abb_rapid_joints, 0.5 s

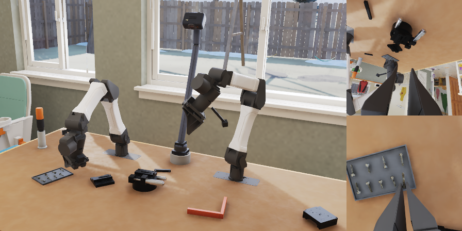R joints 2 22 102 64 109 -67, 374 -382 49, -10 -33 -94, -94 34 -2, 8. L joints 25 -20 94 73 64 -34, 259 148 258, 25 -60 -76, 92 39 -1, 24. Camera 1555 667 728, -87 -40 -28, -42 91 2
T_ROB_R: MoveAbsJ [2.2,21.6,101.5,63.9,109.2,-66.6], vmax, fine, tool0;
T_ROB_R: g_MoveTo 8.1;
T_ROB_L: MoveAbsJ [25.1,-20.2,94.3,73.5,63.8,-33.7], vmax, fine, tool0;
T_ROB_L: g_MoveTo 24.3;

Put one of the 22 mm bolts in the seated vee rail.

T_ROB_R: MoveAbsJ [8.9,5.2,114.9,56.5,104.9,-58.4], vmax, fine, tool0;
T_ROB_R: g_MoveTo 3.6;
